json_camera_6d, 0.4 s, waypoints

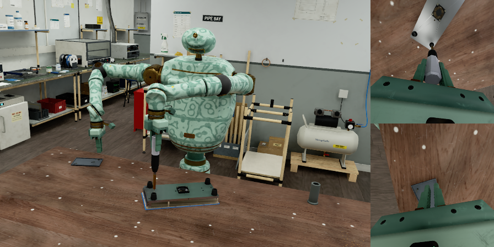R -445 136 1771, 3 97 25, -6 25 -97, 10. L -118 92 1354, -5 96 29, 55 26 -79, 29. Base. Camera 1515, 5 -96 -29
{"right": {"position": [-0.445, 0.136, 1.771], "rotation": [0.998, -0.014, -0.062, -0.056, 0.250, -0.967], "gripper": 0.010}, "left": {"position": [-0.118, 0.092, 1.354], "rotation": [0.831, -0.118, 0.543, 0.553, 0.265, -0.790], "gripper": 0.029}, "base": [0.000, 0.000, 0.000]}

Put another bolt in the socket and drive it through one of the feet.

{"right": {"position": [-0.495, 0.162, 1.808], "rotation": [0.998, 0.047, 0.031, 0.016, 0.281, -0.959], "gripper": 0.010}, "left": {"position": [-0.119, 0.091, 1.354], "rotation": [0.841, -0.116, 0.529, 0.539, 0.270, -0.798], "gripper": 0.019}, "base": [0.000, 0.000, 0.000]}
